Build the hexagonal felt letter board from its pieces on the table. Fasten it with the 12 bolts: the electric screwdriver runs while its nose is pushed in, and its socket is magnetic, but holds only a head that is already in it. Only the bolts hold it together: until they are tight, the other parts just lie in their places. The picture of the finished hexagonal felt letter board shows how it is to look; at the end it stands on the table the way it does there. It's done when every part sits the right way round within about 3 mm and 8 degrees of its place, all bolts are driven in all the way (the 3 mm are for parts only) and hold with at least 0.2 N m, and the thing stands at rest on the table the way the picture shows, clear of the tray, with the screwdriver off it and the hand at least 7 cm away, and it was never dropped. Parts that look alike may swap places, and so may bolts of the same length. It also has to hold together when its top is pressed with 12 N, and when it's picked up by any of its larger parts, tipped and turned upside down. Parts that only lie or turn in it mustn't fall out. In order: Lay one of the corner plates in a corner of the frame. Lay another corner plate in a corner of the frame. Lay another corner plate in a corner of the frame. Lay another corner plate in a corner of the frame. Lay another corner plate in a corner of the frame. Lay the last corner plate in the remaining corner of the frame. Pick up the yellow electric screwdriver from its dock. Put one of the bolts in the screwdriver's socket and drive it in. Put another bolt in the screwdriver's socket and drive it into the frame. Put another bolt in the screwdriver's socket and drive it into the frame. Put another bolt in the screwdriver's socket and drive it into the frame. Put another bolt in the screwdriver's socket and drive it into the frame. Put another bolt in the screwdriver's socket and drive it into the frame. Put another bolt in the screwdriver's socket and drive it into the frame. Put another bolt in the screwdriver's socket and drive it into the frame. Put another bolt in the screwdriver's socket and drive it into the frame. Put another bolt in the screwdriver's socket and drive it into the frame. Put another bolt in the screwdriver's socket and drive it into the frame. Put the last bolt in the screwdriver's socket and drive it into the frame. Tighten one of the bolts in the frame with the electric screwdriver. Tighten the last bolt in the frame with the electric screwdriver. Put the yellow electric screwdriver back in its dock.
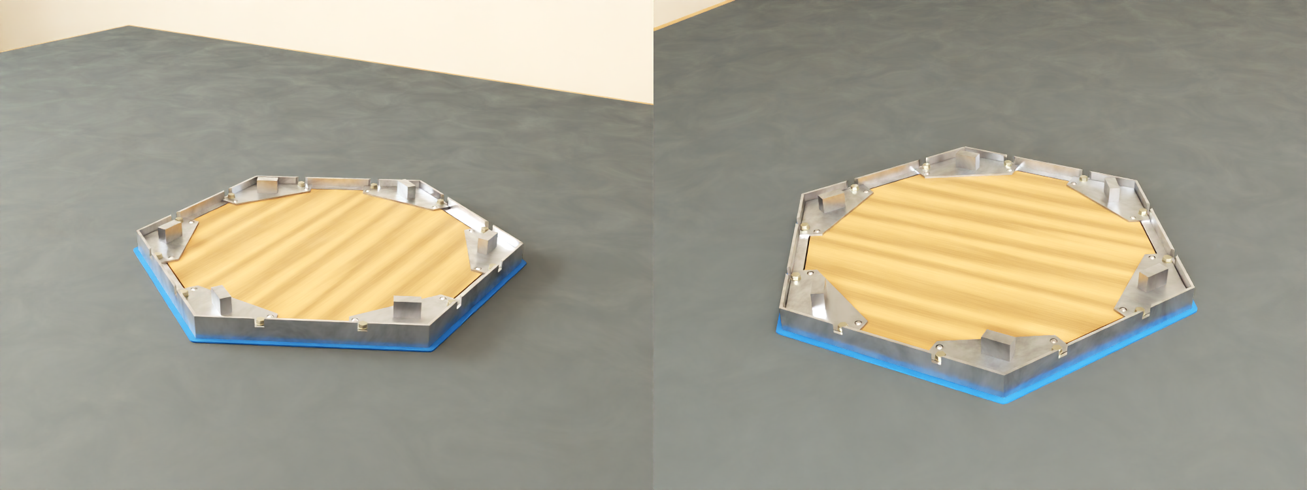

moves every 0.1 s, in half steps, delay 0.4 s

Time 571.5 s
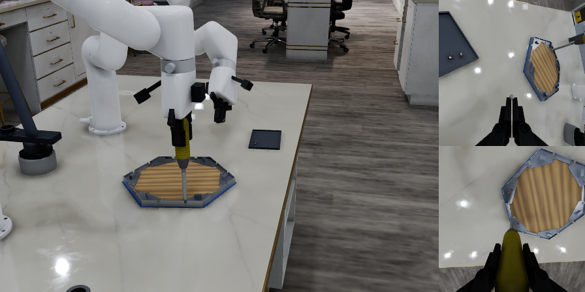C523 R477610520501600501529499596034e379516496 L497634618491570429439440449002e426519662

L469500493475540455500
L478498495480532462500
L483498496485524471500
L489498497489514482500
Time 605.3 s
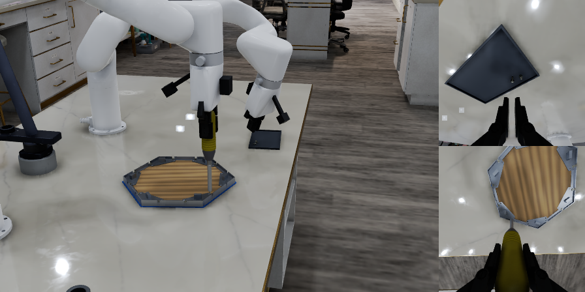C523 R492608528501600500526499597034e393520499 L525642619476594524427499432009e454536647

hold
hold
hold
hold
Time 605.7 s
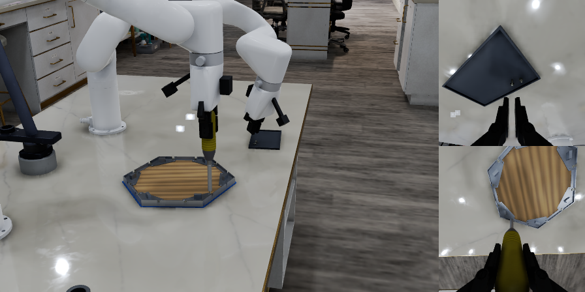C523 R493608528501600500526499597034e393520499 L524643619477594524427499432009e454536647

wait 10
L500502500
R500502500 L501508498500502500500
L503514495
R500504498 L504522493500502500500
R502502500 L505522495500502500500
R502502500 L501520498
R502502500 L502514500
R502502500 L502510500
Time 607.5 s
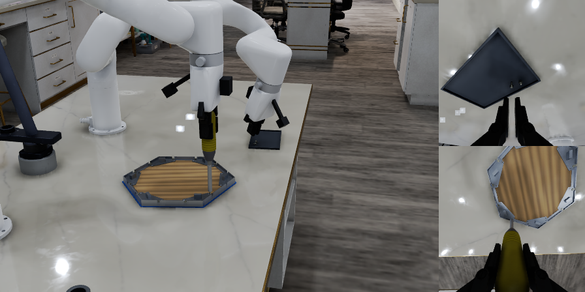C523 R493609528501600500526499597034e394520499 L525645618477594525426499433009e455537647

L498510500
hold
R500500500
hold
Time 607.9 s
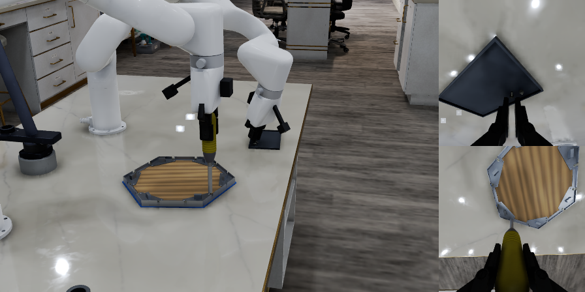C523 R493610528501600500526499597034e394520499 L526649617477594525425499433009e457540646

hold
hold
L500500500500500500495
R500500498 L500500500500500500495
